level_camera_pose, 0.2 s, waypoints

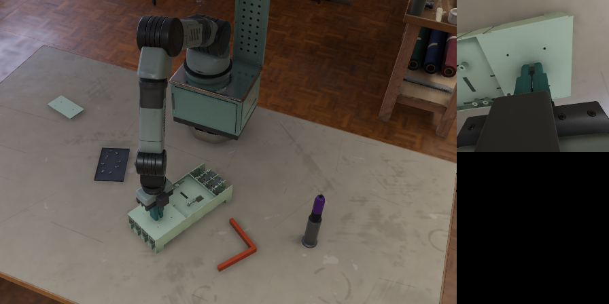R -160 1264 968, 0 100 0, -72 0 -70, 7. Camera 1347, 3 72 70, 100 -4 0
R460816492500600500428500430007

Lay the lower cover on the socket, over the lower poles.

R460816492500600500428500430020
